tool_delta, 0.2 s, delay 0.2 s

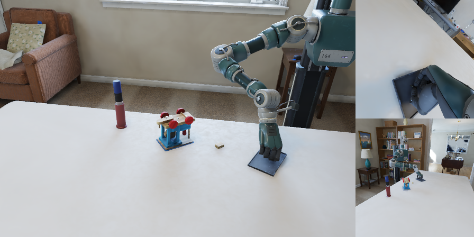R 359 661 835, 5 99 11, 4 11 -99, 0, tips 17 37 106, 19 57 108, 7 44 74, -10 40 66, -21 39 60. Base. Camera 662, 1 51 86, 100 -1 0

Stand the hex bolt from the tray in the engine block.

R500500502t500500499i499501501m500500500r500500500l500500500
